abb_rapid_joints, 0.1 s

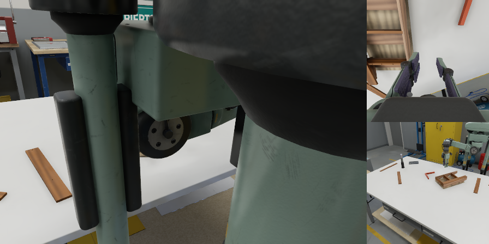R joints 93 96 -76 118 102 -100 55, 571 -231 137, 0 0 -100, -48 -88 0, 39. Torso joints 610. Base. Camera -165 203 460, 75 -52 -40, -55 -83 5
MoveAbsJ [93.3,96.0,-75.6,118.2,102.1,-99.7,55.4], vmax, fine, tool0;
g_MoveTo 39.3;
Set_torso [610.2];
Set_base [0.0,0.0,0.0];

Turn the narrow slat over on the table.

MoveAbsJ [93.3,95.9,-75.7,118.1,102.1,-99.7,55.3], vmax, fine, tool0;
Set_base [-2.0,-35.0,-0.1];
